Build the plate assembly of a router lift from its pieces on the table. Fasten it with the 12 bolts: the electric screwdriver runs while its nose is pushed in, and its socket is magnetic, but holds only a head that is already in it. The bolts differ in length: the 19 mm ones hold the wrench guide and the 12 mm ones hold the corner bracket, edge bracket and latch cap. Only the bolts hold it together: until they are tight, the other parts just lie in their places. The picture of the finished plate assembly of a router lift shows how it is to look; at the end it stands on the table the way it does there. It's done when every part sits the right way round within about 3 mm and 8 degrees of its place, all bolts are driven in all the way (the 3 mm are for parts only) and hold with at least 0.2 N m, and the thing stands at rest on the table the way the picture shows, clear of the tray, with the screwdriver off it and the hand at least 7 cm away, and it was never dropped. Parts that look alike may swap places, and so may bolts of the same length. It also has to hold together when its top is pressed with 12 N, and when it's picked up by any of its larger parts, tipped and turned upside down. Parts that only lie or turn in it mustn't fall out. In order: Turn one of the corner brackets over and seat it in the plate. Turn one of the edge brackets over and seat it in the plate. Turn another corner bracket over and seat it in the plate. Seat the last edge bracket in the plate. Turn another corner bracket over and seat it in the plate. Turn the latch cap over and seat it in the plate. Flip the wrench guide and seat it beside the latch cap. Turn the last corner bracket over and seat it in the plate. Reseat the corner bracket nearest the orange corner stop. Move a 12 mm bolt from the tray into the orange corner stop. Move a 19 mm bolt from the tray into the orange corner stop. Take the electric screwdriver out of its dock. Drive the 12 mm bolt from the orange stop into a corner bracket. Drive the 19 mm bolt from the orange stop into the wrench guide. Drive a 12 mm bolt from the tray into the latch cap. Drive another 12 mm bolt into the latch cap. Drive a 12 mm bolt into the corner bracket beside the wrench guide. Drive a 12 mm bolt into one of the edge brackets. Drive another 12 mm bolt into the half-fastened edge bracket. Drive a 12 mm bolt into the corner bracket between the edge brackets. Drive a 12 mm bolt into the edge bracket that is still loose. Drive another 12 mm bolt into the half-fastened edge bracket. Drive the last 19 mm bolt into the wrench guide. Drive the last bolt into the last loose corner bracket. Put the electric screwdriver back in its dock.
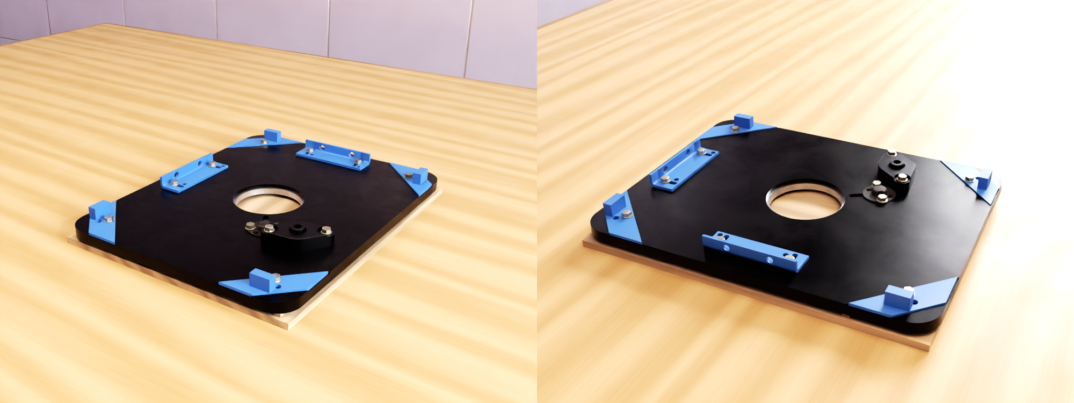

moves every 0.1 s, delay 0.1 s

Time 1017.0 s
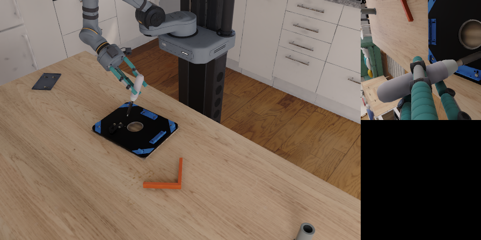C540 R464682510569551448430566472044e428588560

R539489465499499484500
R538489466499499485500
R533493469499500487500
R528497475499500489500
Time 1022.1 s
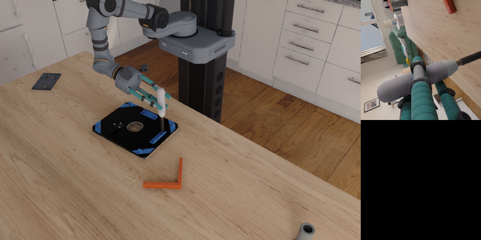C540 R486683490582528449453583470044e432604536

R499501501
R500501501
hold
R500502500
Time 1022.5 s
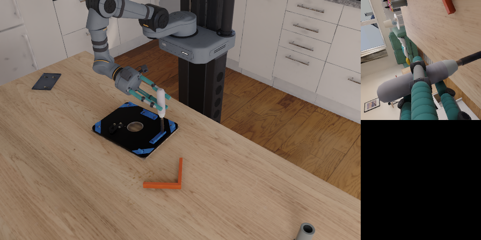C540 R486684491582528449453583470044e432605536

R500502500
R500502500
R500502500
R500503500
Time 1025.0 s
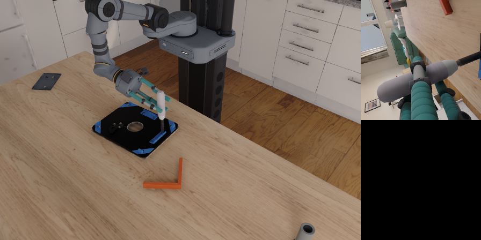C540 R486686491581527448454583470044e431608535

R500505500
hold
hold
R501505499
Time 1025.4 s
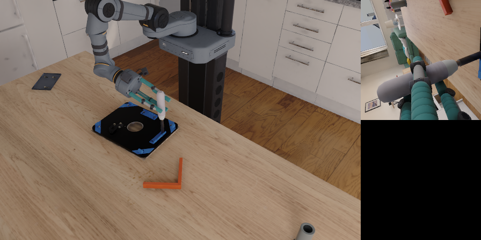C540 R486686491582526448454583470044e430609535

hold
hold
hold
R501505500
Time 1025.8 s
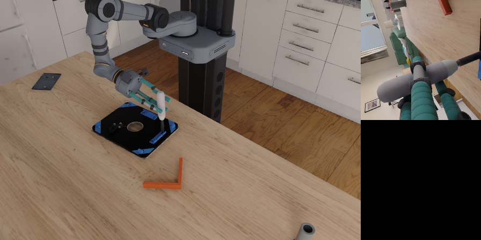C540 R486687491582527449454583470044e431609535

hold
hold
R500505499
hold
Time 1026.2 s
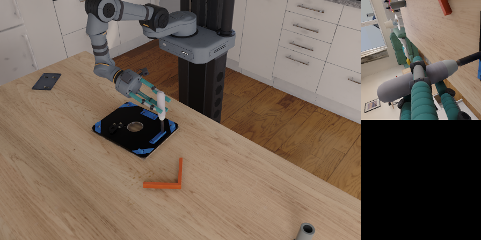C540 R486687491582527449454583470044e430609535

hold
R501505500
hold
hold
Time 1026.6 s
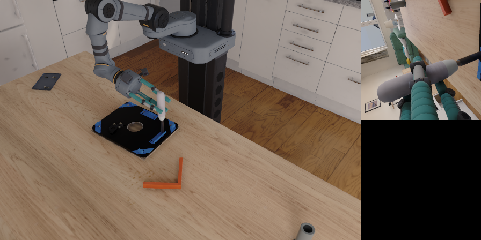C540 R486687491581527448454583470044e430609535

hold
R500505499
hold
hold
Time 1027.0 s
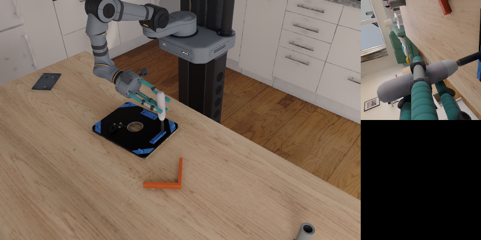C540 R486687491582527449454583470044e430609534

hold
R501505500
hold
hold
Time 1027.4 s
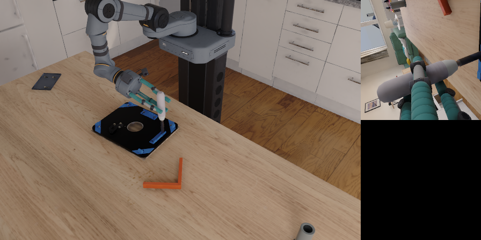C540 R486687491581527448454583470044e430609535

hold
hold
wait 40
R500504499
R500502499
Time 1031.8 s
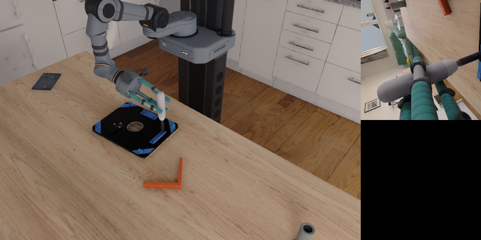C540 R486687491582527449454583470044e430609535

R500498500
R499493501
R494489503503501501500
R487485505508504500500
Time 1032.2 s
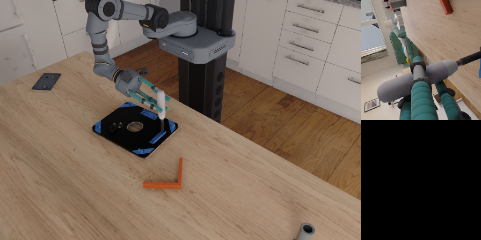C540 R485685491581528449453584472044e431605536

R477485511513507500500
R469488514517509499500
R460493516521512498500
R455497518524515498500
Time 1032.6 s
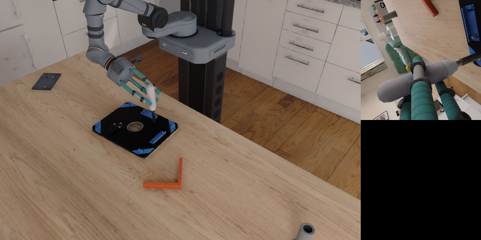C540 R472680496574541447452588500044e430593548

R452498519525518498500
R452499519524519498500
R451500519523520498500
R450501519523521498500
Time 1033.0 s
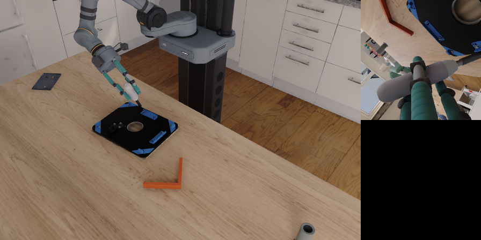C540 R451679505561558446461581544044e430585562

R450501520523523498500
R450501519522524498500
R450501520520525498500
R449502520520525499500
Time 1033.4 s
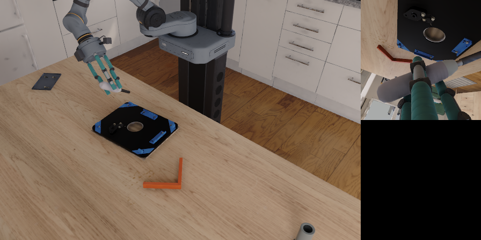C540 R430680514545574449486562577044e431581570

R450503520519526499500
R451503519518527499500
R451502520517528500500
R452501520516528500500
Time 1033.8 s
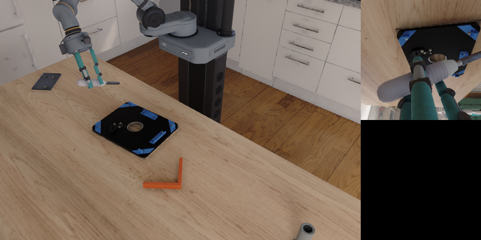C540 R409681523528586457521539590044e430580573

R453506520514528501500
R455513518513526502500
R457520517512525502500
R460526515510524502500
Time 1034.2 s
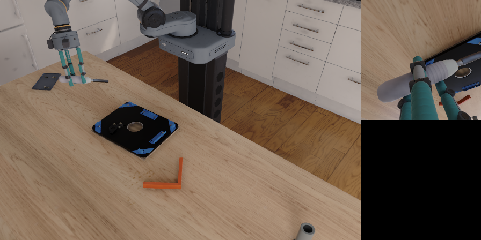C540 R389686532511594467555522580044e426583573

R463532514508523502500
R465535513508521503500
R470533512507519503500
R476528509506516503500
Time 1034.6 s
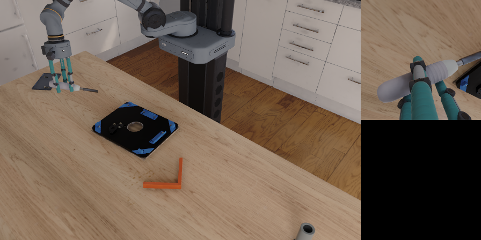C540 R374700538500597476578515561044e419592570

R484520507504511502500
R490513505502507502500
R496506502501503501500
hold
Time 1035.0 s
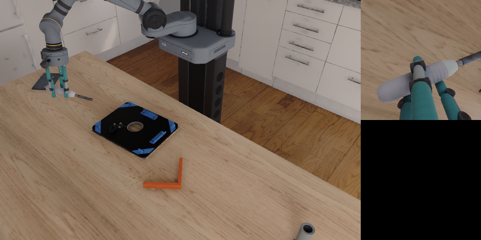C540 R369706540495598480585515551044e416596569

hold
R500500500500500500500
R500500500
B500499500
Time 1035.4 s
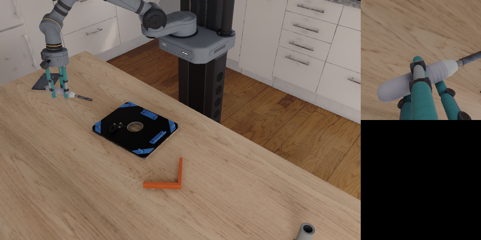C540 R369706540495598480585515551044e416596569

B500494500
B499485500
B499474499
B500463499
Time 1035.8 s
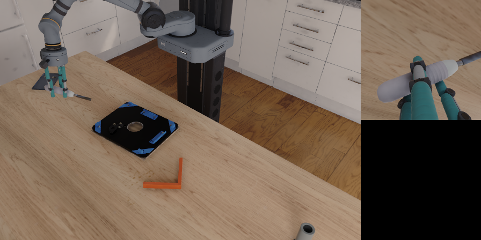C540 R365706544494598480584515551044e412596573

B500454499
B500447498
B500441498
B499437498
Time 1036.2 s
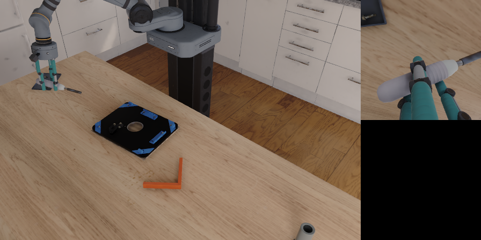C540 R351706557494598480585515551044e400596583

B499433498
B500432498
B500431498
B500434499
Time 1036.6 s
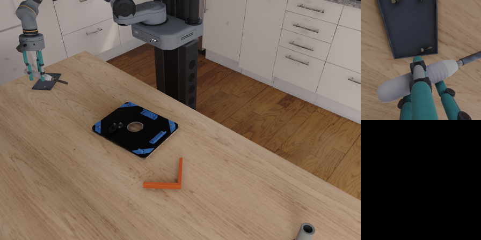C540 R326706580494598480585515550044e373596608

B501438499
B500443498
B500450498
B501458499
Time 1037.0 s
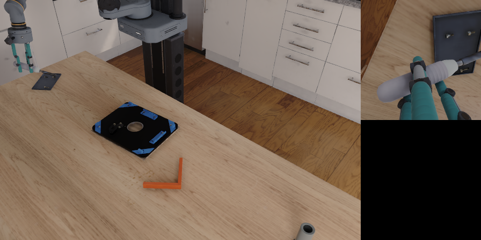C540 R307706598494598480585515550044e354596626

B500467499
B500477499
B500487500
hold
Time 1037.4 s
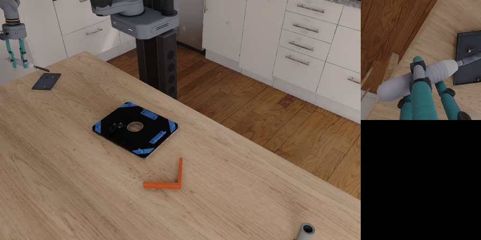C540 R299706605494598480585515550044e346596633

hold
hold
hold
hold
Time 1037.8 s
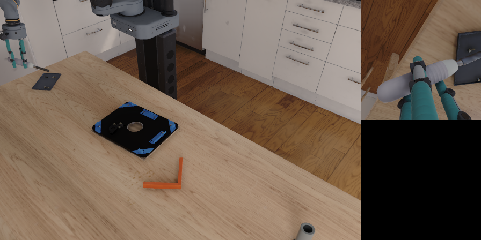C540 R299706605494598480585515550044e347596633

hold
hold
hold
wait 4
R501501499
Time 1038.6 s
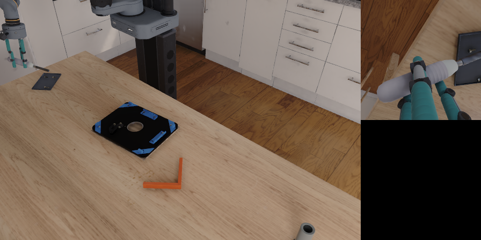C540 R299706605494598480585515550044e346596633

R502504498
R502506496500499500500
R502507496
R502507496
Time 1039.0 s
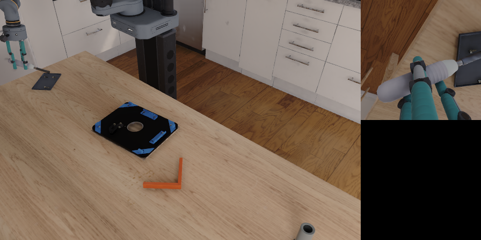C540 R300709604494598480585515551044e346598632

R503507496500499500500
R503505498
hold
R500499500
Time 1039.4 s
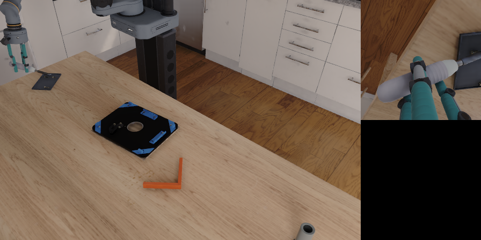C540 R301711603495598480584515551044e345599631

hold
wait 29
R501500499
R502501496
R503502495
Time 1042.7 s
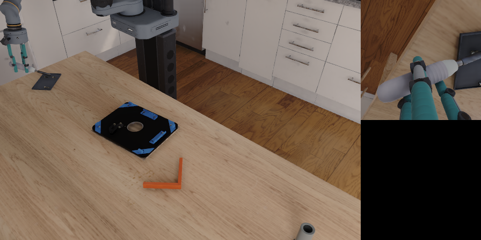C540 R301712602495598480584515551044e346599630

R503503496
R503503499
R502503501
hold
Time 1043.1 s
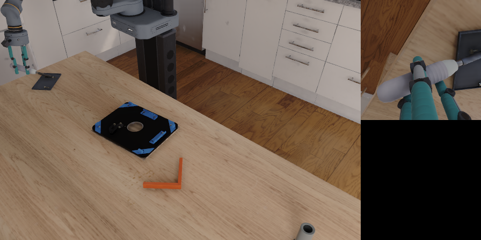C540 R302713601495598480584515551044e346600629

hold
hold
hold
R500500500
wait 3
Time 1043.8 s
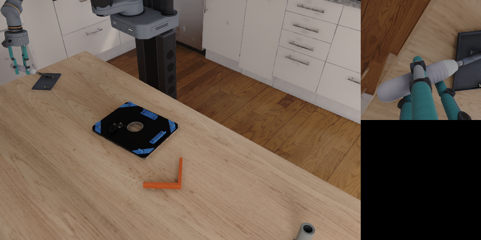C540 R302714601495598480585515551044e345600630

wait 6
R500499499
R501496498500499501500
R502495497500498501500
R503496498
R503498500
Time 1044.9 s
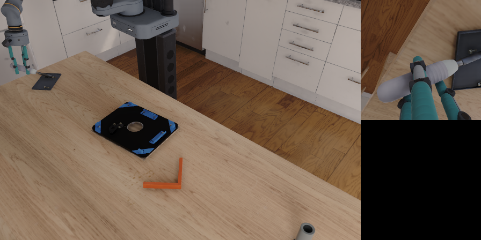C540 R302713600494598480584516552044e346599629

R503500500
R504500500
R505499500
R505499501
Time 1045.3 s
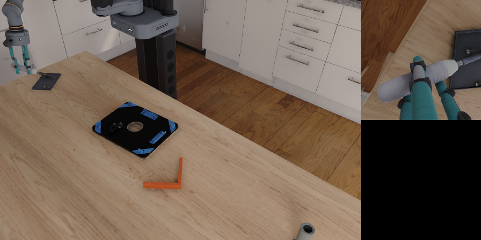C540 R304713600494598480583516553044e347598629

R505499501
R505499500
R504499500501500499500
R504499500
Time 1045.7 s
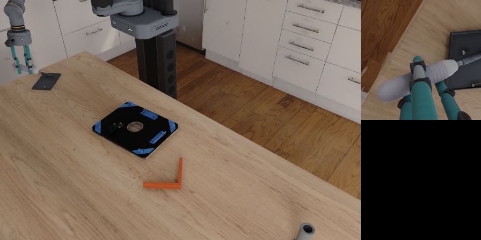C540 R306713600494598480583516553044e348597629

R502500500
R501501499
R501502500
R501501500
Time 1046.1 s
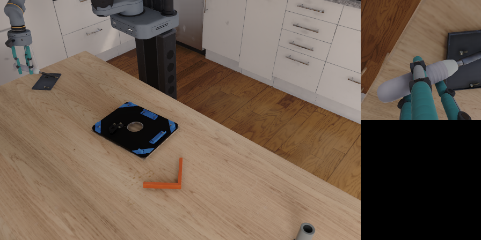C540 R306713600495598481584515553044e348598628

R501500500
hold
hold
hold
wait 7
